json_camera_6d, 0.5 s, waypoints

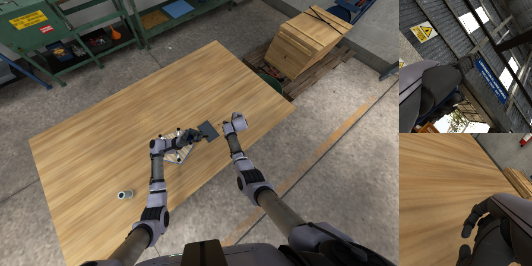R 237 -77 951, 0 36 93, 27 -90 34, 2, tips 15 34 108, 22 59 109, 5 44 74, -11 40 66, -27 37 59. L 6 46 550, 78 37 -51, -24 92 30, 0, tips 67 -95 79, 22 -45 77, 5 -43 75, -11 -41 74, -28 -45 74. Base. Camera 890, 0 -36 -93
{"right": {"position": [0.237, -0.077, 0.951], "rotation": [-0.962, -0.256, 0.098, 0.274, -0.899, 0.342], "gripper": 0.002, "thumb": [0.015, 0.034, 0.108], "index": [0.022, 0.059, 0.109], "middle": [0.005, 0.044, 0.074], "ring": [-0.011, 0.040, 0.066], "little": [-0.027, 0.037, 0.059]}, "left": {"position": [0.006, 0.046, 0.550], "rotation": [-0.583, 0.105, -0.806, -0.242, 0.924, 0.296], "gripper": 0.000, "thumb": [0.067, -0.095, 0.079], "index": [0.022, -0.045, 0.077], "middle": [0.005, -0.043, 0.075], "ring": [-0.011, -0.041, 0.074], "little": [-0.028, -0.045, 0.074]}, "base": [0.000, 0.000, 0.000]}

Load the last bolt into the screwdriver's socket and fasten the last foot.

{"right": {"position": [0.151, -0.067, 0.942], "rotation": [-0.962, -0.255, 0.100, 0.274, -0.896, 0.349], "gripper": 0.002, "thumb": [0.015, 0.034, 0.108], "index": [0.022, 0.058, 0.110], "middle": [0.005, 0.044, 0.074], "ring": [-0.011, 0.040, 0.066], "little": [-0.027, 0.037, 0.059]}, "left": {"position": [0.006, 0.046, 0.550], "rotation": [-0.582, 0.109, -0.806, -0.243, 0.923, 0.300], "gripper": 0.000, "thumb": [0.064, -0.095, 0.079], "index": [0.022, -0.045, 0.074], "middle": [0.005, -0.043, 0.071], "ring": [-0.011, -0.043, 0.071], "little": [-0.028, -0.045, 0.073]}, "base": [0.000, 0.000, 0.000]}
